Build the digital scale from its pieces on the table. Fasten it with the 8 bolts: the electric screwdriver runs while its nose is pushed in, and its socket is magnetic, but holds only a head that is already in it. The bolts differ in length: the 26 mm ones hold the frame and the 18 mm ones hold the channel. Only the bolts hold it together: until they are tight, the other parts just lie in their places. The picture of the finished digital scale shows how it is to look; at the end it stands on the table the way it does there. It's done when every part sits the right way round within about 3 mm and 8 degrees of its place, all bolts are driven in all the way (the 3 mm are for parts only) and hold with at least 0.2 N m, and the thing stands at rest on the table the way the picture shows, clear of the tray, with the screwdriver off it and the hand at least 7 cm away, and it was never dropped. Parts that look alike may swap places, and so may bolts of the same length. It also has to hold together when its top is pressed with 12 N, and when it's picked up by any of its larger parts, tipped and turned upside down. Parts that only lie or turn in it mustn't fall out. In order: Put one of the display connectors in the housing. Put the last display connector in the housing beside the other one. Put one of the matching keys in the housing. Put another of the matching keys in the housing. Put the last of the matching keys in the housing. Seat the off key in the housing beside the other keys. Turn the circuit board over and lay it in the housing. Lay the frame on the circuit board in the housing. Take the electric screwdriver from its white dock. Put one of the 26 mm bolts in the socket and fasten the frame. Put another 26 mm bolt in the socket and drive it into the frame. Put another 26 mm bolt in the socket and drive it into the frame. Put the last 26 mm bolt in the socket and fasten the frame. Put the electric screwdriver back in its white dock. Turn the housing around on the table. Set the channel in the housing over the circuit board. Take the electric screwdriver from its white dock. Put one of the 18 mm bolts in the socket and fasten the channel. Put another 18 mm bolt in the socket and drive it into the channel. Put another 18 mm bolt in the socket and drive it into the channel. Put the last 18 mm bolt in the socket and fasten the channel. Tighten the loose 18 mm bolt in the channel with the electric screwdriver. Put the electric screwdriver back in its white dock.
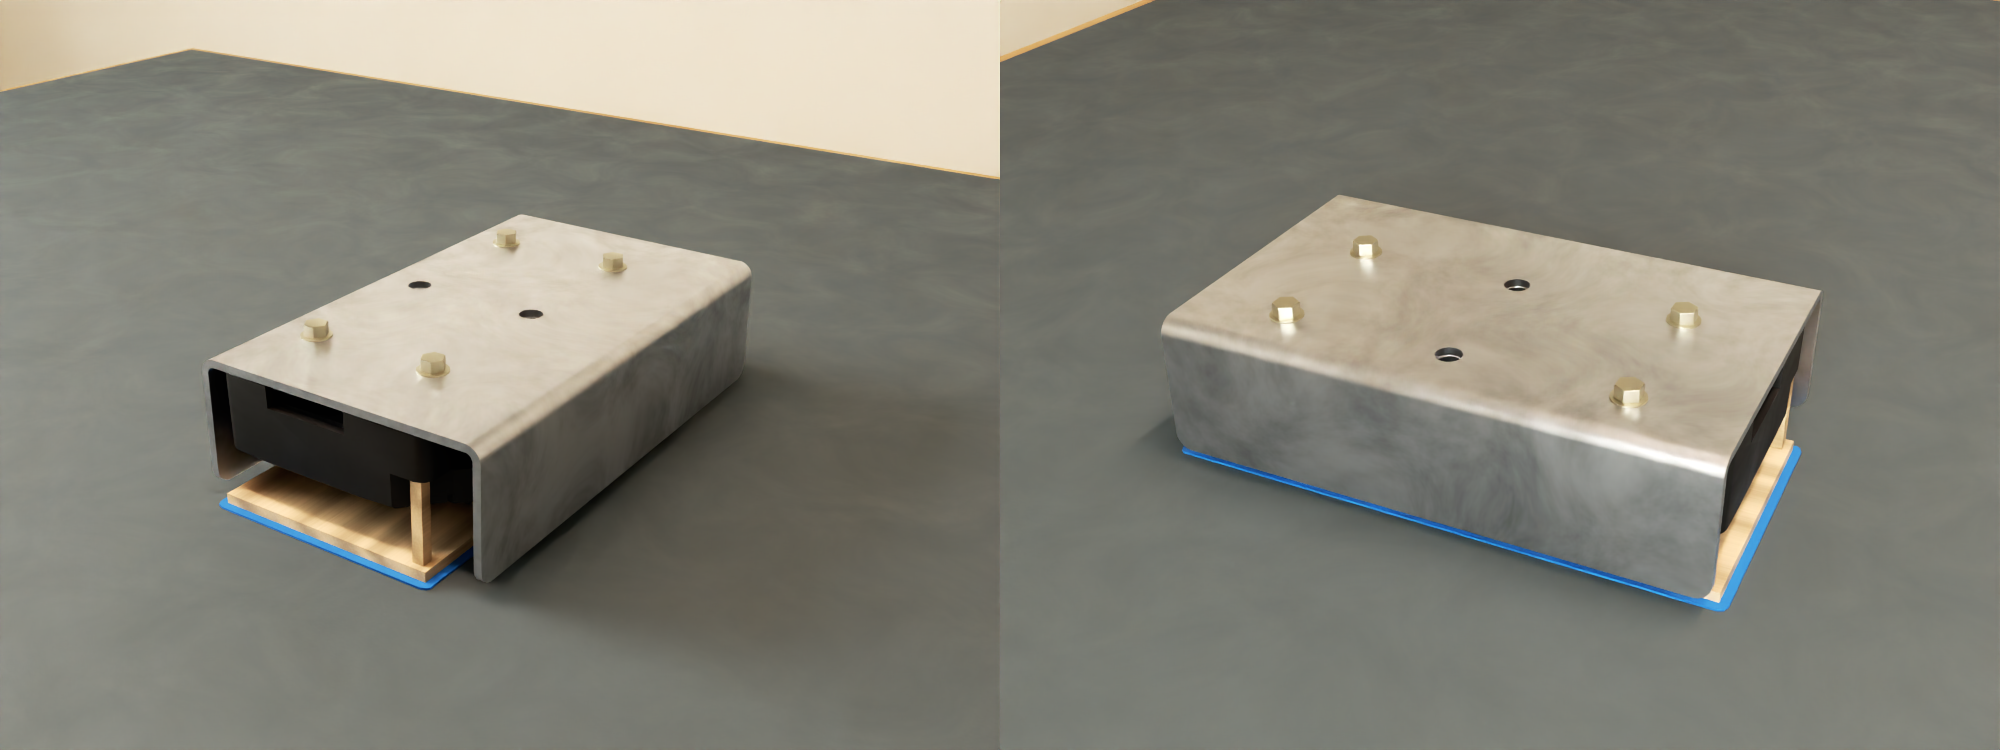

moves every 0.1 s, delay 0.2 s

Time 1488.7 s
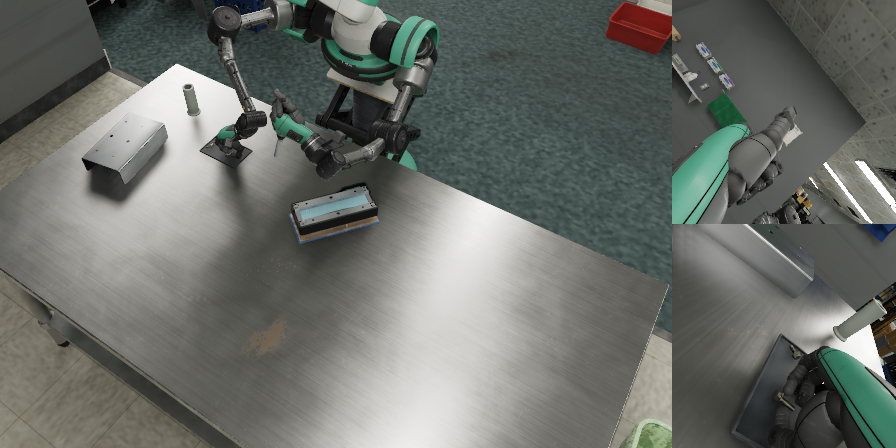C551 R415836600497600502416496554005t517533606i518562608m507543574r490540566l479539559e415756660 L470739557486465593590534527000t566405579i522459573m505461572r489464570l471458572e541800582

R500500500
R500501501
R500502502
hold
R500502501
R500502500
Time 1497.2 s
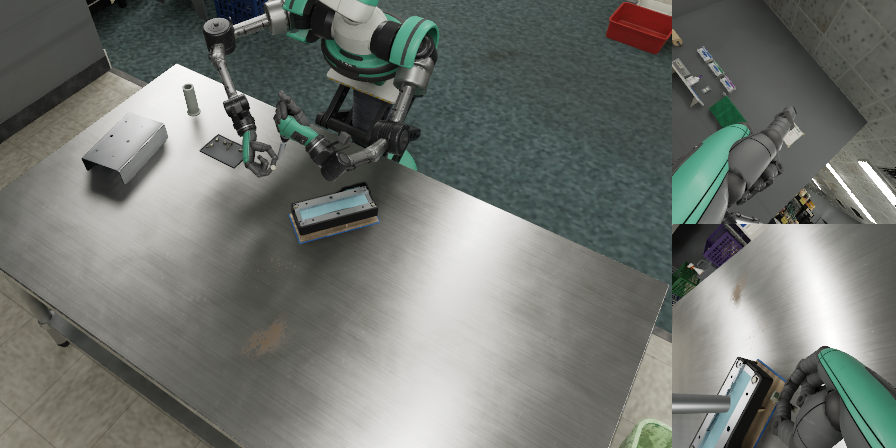C551 R459805554590528467457550425000t518541606i519553607m507543569r490541562l478540555e408778672 L473739555484467593589535528000t566405579i522459573m505461572r489464570l471458572e542800581

R508483494491493493500t501506497i501494496r500501499 L502499500
R506484496495497497500m500500499 L502499500499499500500
R504492499t501507496i502493495
Ri502492495r500500499l500500499
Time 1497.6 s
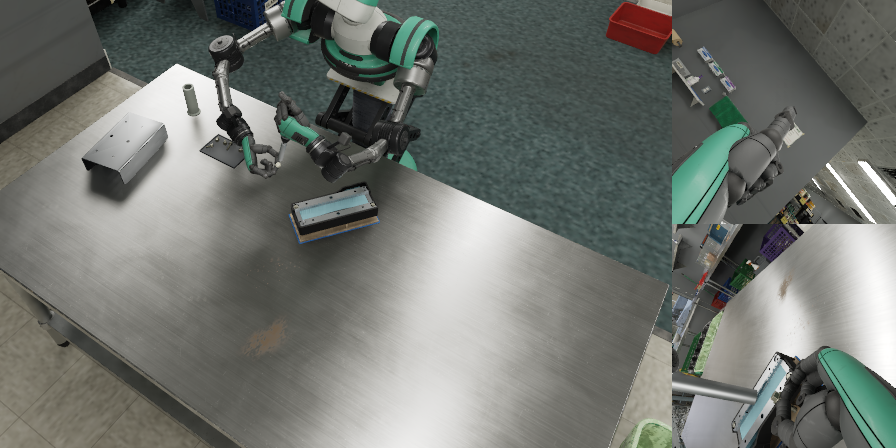C551 R463799551596513476473542413000t519541606i519553607m507543569r490541561l479540555e412787669 L473739554484467593589535528000t566405579i522459573m505461572r489464570l471458572e543800581

Rt501508496m500500499
R499499500r500500499
Rt501505498i498495497
Rt501503499i497497498m500500501r500500501
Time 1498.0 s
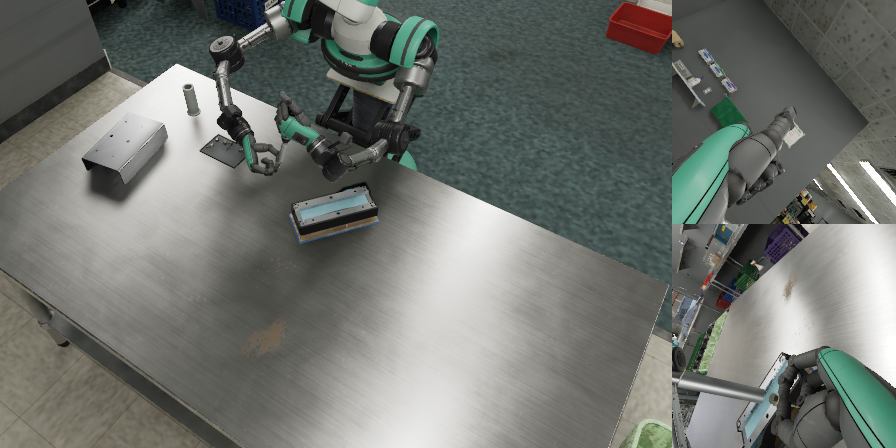C551 R463799551596513476473542413000t518541606i523552607m507544568r490541560l479540555e412787669 L473739554483467593589535528000t566405579i522459573m505461572r489464570l471458572e543800581

Rl500500501
Rt502503498m500500502
Rr500500501l500500501
Rt501504497
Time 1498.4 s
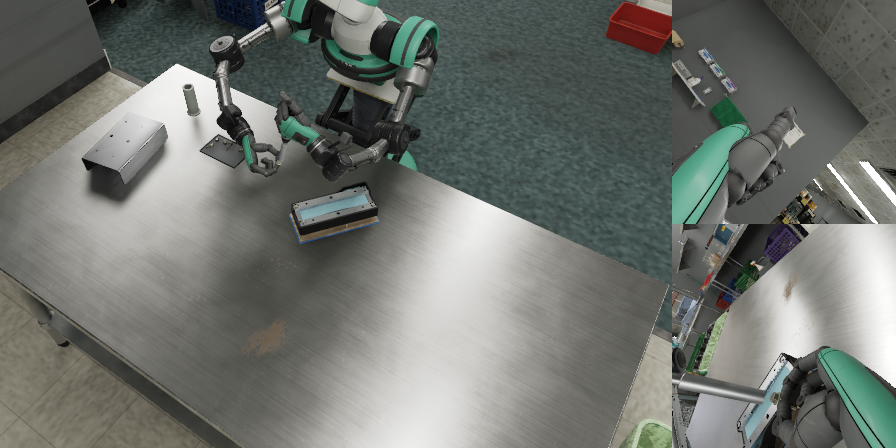C551 R463799551596513476473542413000t518541607i520553608m507543569r490541561l479540555e412787669 L473739554483467593589535528000t566405579i522459573m505461572r489464570l471458572e543800581

Rt501505497i500495497
R501500501t501506497i500494496m500500499
Ri501494496r500500499
Rt501507496l500500499
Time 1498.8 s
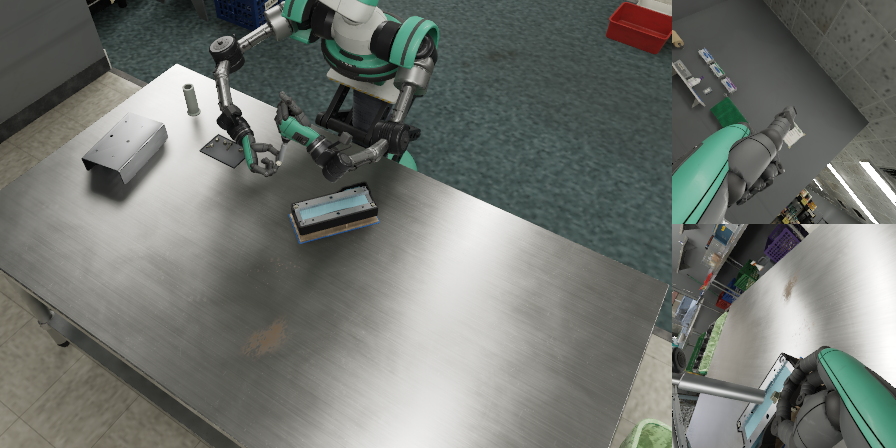C551 R463799551596513476473541413000t518541606i519553607m507543570r490541562l478540556e412787669 L473739554483467593589535528000t566405579i522459573m505461572r489464570l471458572e543800581

Ri501493496m500500499
Rt501508495i501492495r500500499
Rt502509495m500500499
Ri502491495l501500499
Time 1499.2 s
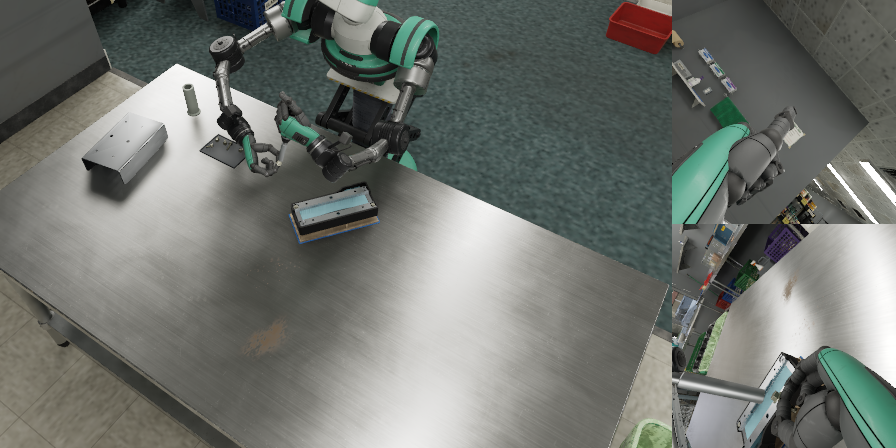C551 R463799551596513476473542413000t518541606i519553607m507544568r490541561l478540555e412787669 L473739554483467593589535528000t566405579i522459573m505461572r489464570l471458572e543800581

Rt502510494i502491494m500501499r500501499
Ri502490494m500501499l500501499
Rt501511493i502490493m500500498r500501499
Ri502489493r500500499
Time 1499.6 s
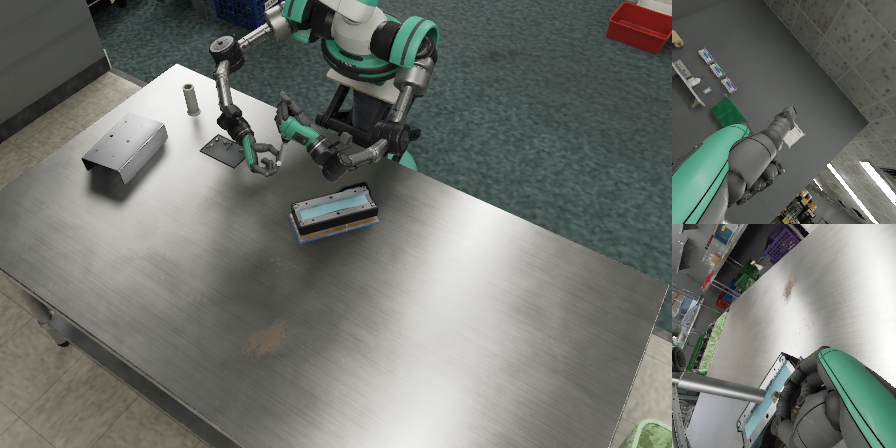C551 R463799551596513476473542413000t519541606i519553607m507544567r490542560l479540554e412787669 L473739554483467593589535528000t566405579i522459573m505461572r489464570l471458572e543800581

Rt502512492i502489492r500500499l500500499
Rt502513492i502488492r500500499
Rm500501499r500500499
Rt502514491i503488491r500501499
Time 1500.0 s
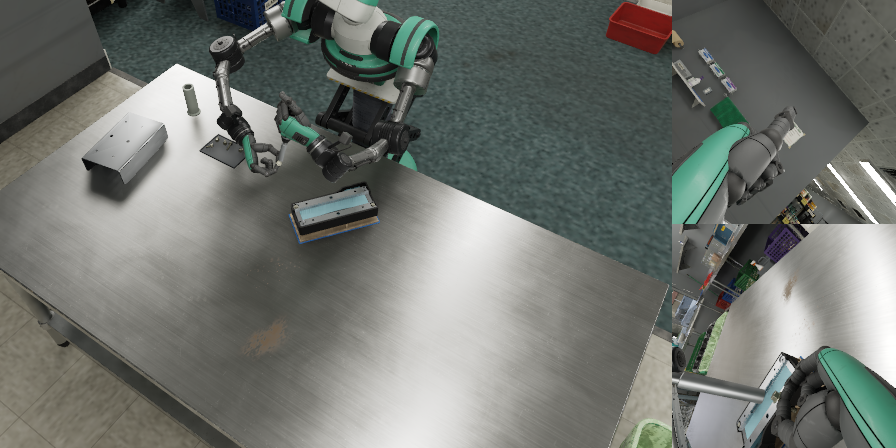C551 R463799551596513476473542413000t519541606i519553607m507544566r490542559l478541553e412787669 L473739554483467593589535528000t566405579i522459573m505461572r489464570l471458572e543800581

Ri503487491r500501499l500501499
Rt502515490i503486490m500500499r500501499
Rr500500499
Rt502516489m500500499r500500499
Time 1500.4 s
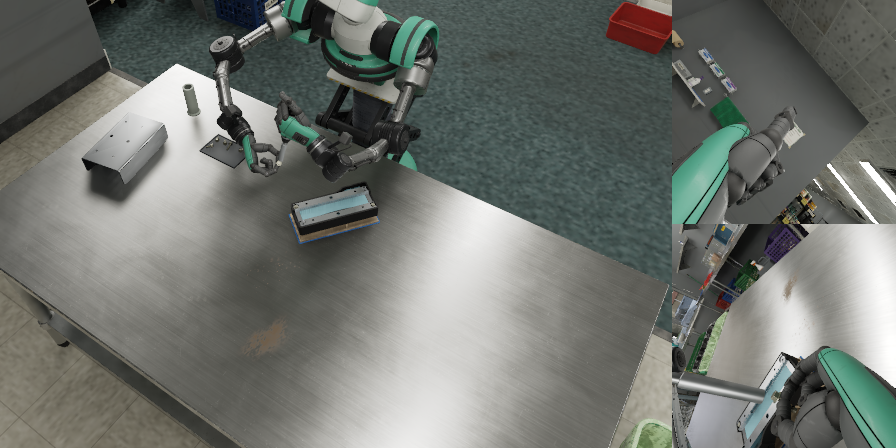C551 R463799551596513476473542413000t519541606i519553607m507545565r490543557l478542552e412787669 L473739554483467593589535528000t566405579i522459573m505461572r489464570l471458572e543800581

Ri503485489m500500499
R500499500502501500500l500500499
R500498500506502499500r500500499
R500497500509502499500
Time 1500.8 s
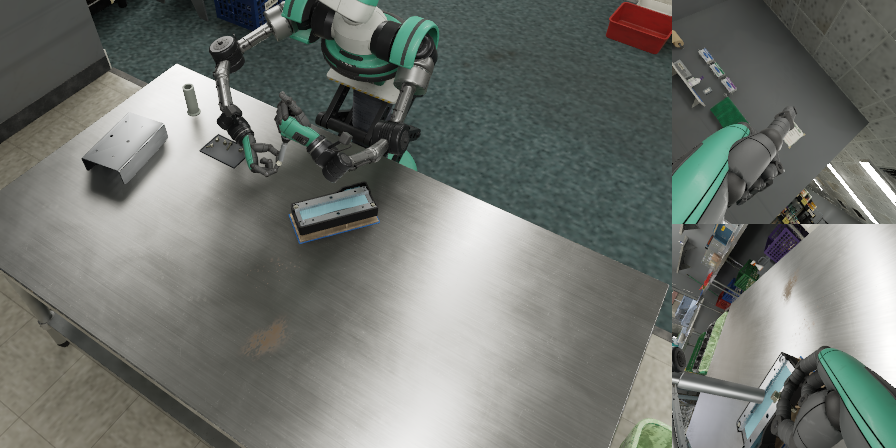C551 R463799551596513476472543414000t519541606i519553607m507545563r490543557l478542551e412787668 L473739554483467593589535528000t566405579i522459573m505461572r489464570l471458572e543800581

R501496501511503499500
R501496501511503498500
R500496500510503498500
R501497500507502499500e500487496
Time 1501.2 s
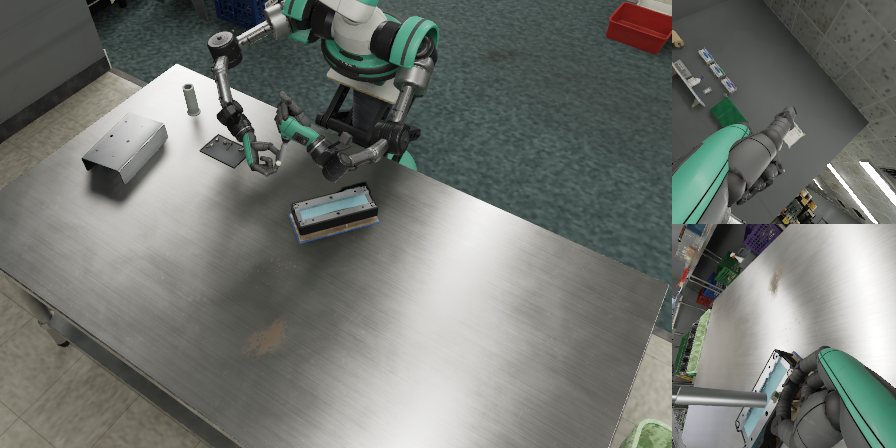C551 R463798551595515474470556423000t519541606i519553607m507545563r490543556l478542551e411781667 L473739554483467593589535528000t566405579i522459573m505461572r489464570l471458572e543800581

R501496500
R502496500
R502497500
R502497500
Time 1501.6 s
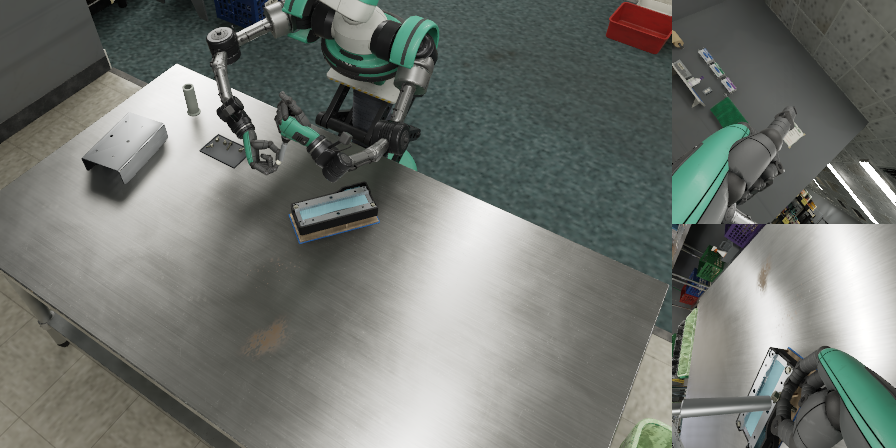C551 R463796551595515473469561427000t519541606i519553607m507545563r490543556l478542551e411778666 L473739554483467593589535528000t566405579i522459573m505461572r489464570l471458572e543800581

R501497501
R501497502
R501497503
R501497503
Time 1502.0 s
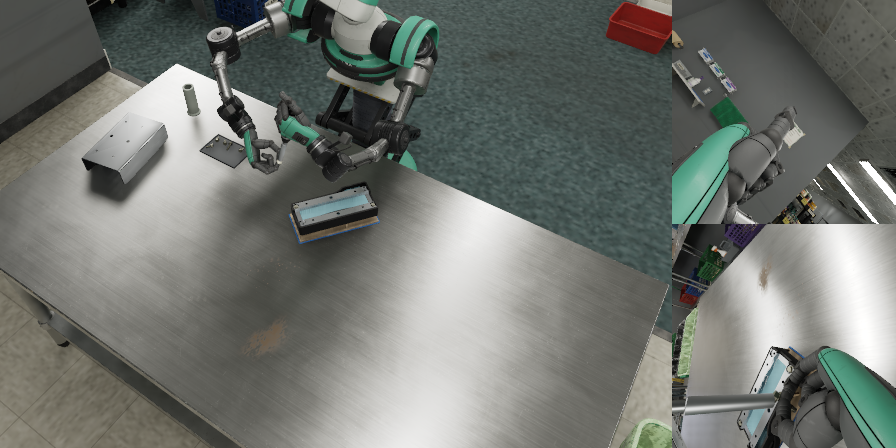C551 R464796551595516473469561427000t519541606i519553607m507545563r490543556l478542551e411777666 L473739554483467593589535528000t566405579i522459573m505461572r489464570l471458572e543800581

R501498502498499501500
R501498501496498501500
R501497500494498501500
R501495499493499501500
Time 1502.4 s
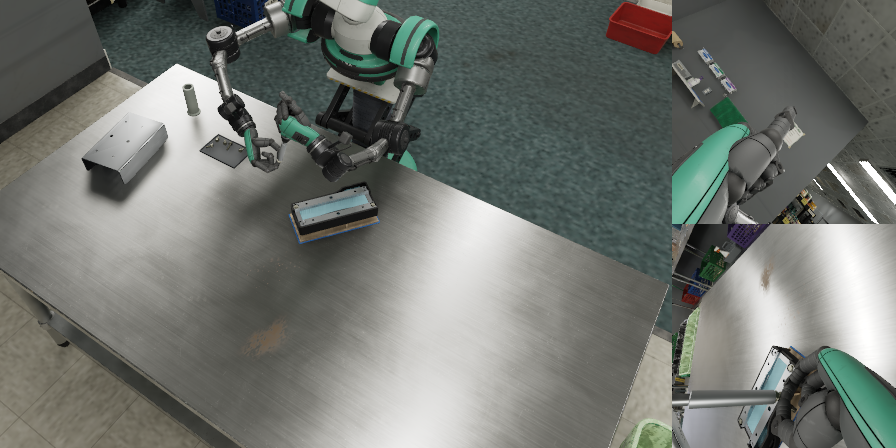C551 R464795552595516474470558425000t519541606i519553607m507545563r490543556l478542551e410778667 L473739554484467593589535528000t566405579i522459573m505461572r489464570l471458572e543800581

R501494498493498501500
R502494498493498501500
R502494498493498502500
R501495498493498502500
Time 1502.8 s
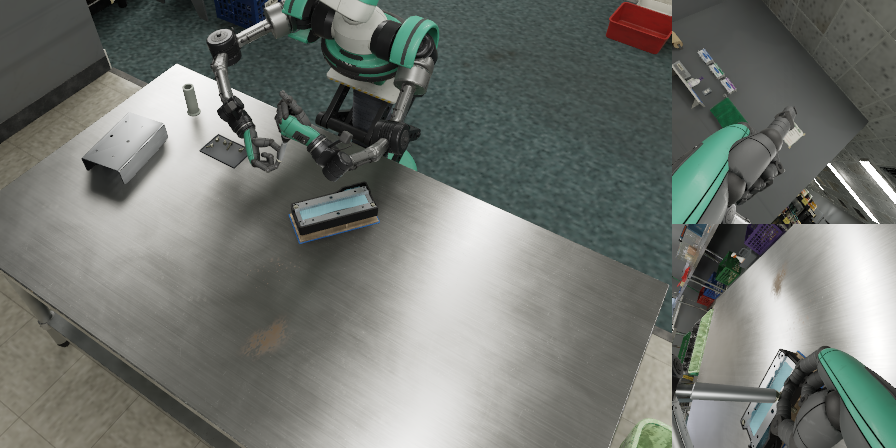C551 R464794551596514475471550419000t519541606i519553607m507545563r490543556l478542551e411781667 L473738554483468593589536528000t566405579i522459573m505461572r489464570l471458572e543800581

R501496498492498501500
R501496498491498502500
R500496498490497502500
R500496498491498502500t502514491i503487491
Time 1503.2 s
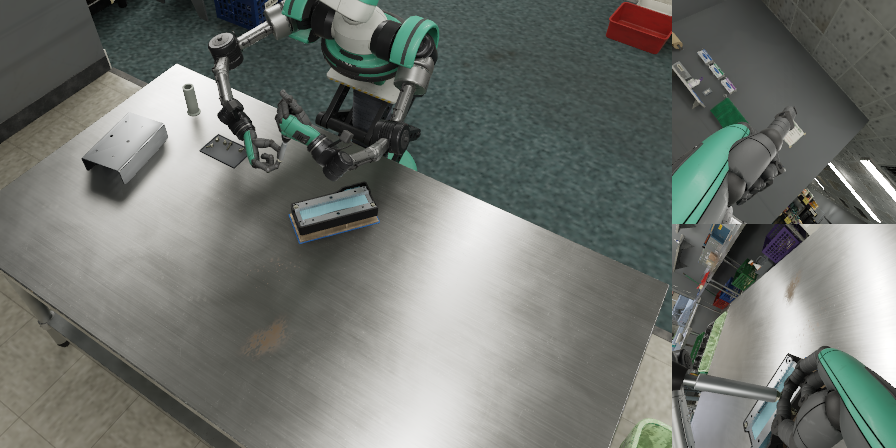C551 R464794550596514476472540413000t519541606i519553607m507545563r490543556l478542551e412785667 L473738554483469593589536528000t566405579i522459573m505461572r489464570l471458572e543799581

R501497499495499501500t501511493i502489493l501500501
R501497499500500500500t501508495i502492495m500500501r500500501 Li500500496
R501498500503500499500t501506496i501493496m499500502r500499502l501499502
R501498500503501500500t501507496i500492495m499499503r500499503
